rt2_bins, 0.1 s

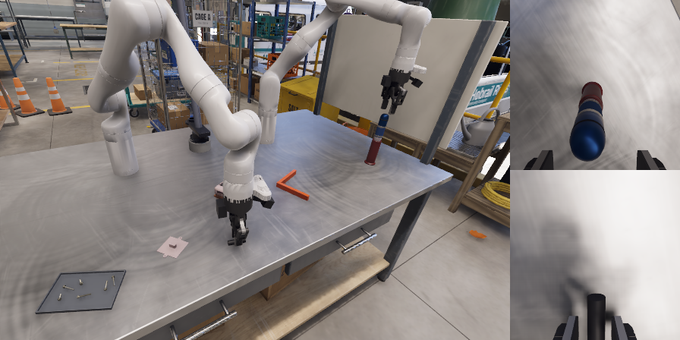R 602 -127 34, 0 0 -100, 97 -25 0, 26. L 472 634 264, 0 0 -100, 87 -50 0, 63. Camera 1053 -381 554, -71 47 -52, 52 85 6

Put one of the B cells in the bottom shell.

0 128 128 128 128 128 128 180 128 128 128 128 128 128 68
